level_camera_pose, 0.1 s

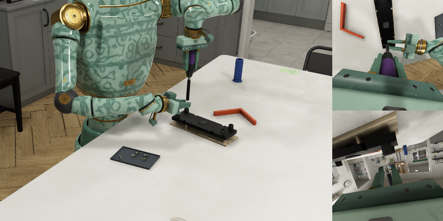R 110 757 1703, 72 25 65, -67 -1 74, 20. L 120 604 1710, 0 100 0, -86 0 -50, 30. Base. Camera 851, 2 42 91, 100 -5 0
R528689676572525565433499574020 L530651677500600500414500450030 B500500500

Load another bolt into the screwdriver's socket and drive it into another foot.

R525688674572526565433501574020 L530649678500600500414500450000
